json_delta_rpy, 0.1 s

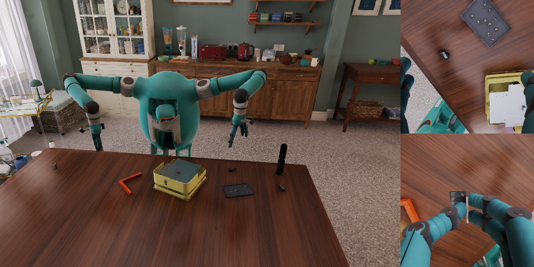R 330 -331 170, 1 -1 -100, -79 -62 0, 0, tips 0 -8 145, 12 8 146, -12 7 147. L 333 441 272, 0 0 -100, 87 -50 0, 126, tips 0 75 145, 12 -74 147, -12 -74 147. Base. Camera 1553 379 922, -88 -10 -46, -11 99 1

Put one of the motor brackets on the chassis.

{"right": {"position": {"x": 4.1, "y": 21.4, "z": -0.6}, "rotation": {"roll": -0.4, "pitch": 0.0, "yaw": 1.3}}}
